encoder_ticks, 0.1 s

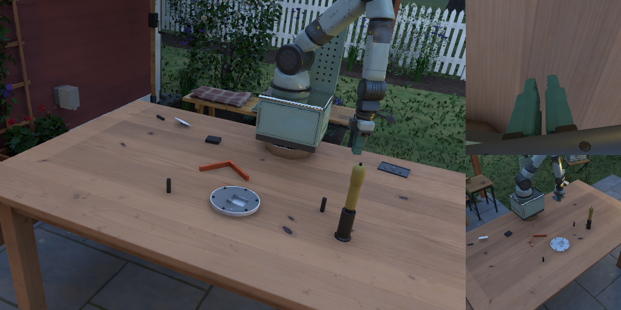R joints -78 36 -14 136 39 13 98, 135 272 123, 0 0 -100, 93 36 0, 12. Camera 1514 310 696, -84 -31 -44, -38 92 8
1163,2453,1894,3590,2486,2191,3161,12

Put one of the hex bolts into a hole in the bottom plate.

1037,2467,1863,3551,2483,2227,3231,12
